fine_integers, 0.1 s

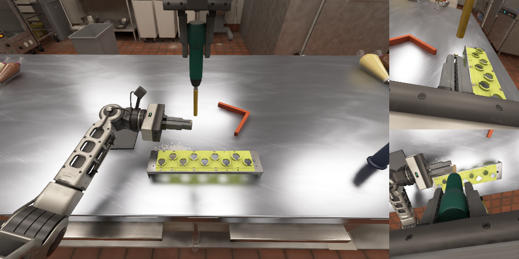R 486 -3 307, 2 1 -100, 0 -100 -1, 34. L 484 20 99, 0 -99 -12, -100 0 0, 2. Base. Head 0 45. Camera 122 0 441, 71 0 -71, 0 -100 0
48578,-282,30666,-31350,7,-343,3430,48417,1969,9899,12940,-12985,11455,233,0,0,0,15,7839

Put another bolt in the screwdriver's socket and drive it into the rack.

48576,618,30166,-31348,22,-362,2461,48418,1977,9888,12956,-12989,11451,445,4,2,0,12,7830
